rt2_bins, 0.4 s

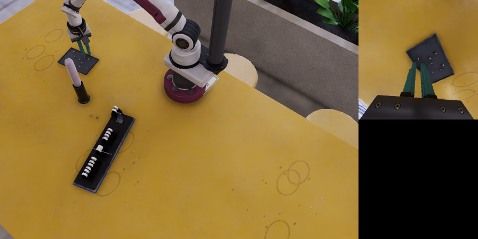R 140 -422 797, -3 -4 -100, 90 -44 -1, 11. Camera 673 495 1875, -41 -32 -85, -62 79 0

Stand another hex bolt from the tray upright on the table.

0 129 132 125 128 128 130 220
